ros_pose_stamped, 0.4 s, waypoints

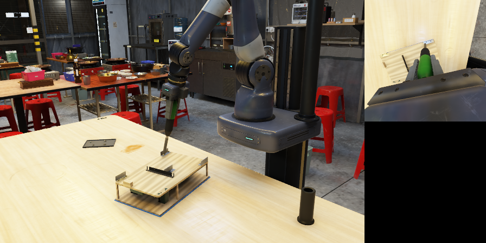R 339 -146 1005, 7 -24 -97, -94 -33 2, 30. Base. Camera 1016 822 1332, -57 -77 -29, -79 61 -3
pose: {position: {x: 0.3386, y: -0.1457, z: 1.0053}, orientation: {x: 0.811, y: -0.571, z: 0.097, w: 0.080}}
gripper: {position: 0.0303}
base: {forward: 0.0000, left: 0.0000, turn_left: 0.000}

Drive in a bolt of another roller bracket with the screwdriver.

pose: {position: {x: 0.3397, y: -0.1468, z: 1.0055}, orientation: {x: 0.811, y: -0.571, z: 0.098, w: 0.081}}
gripper: {position: 0.0000}
base: {forward: 0.0000, left: 0.0002, turn_left: 0.000}
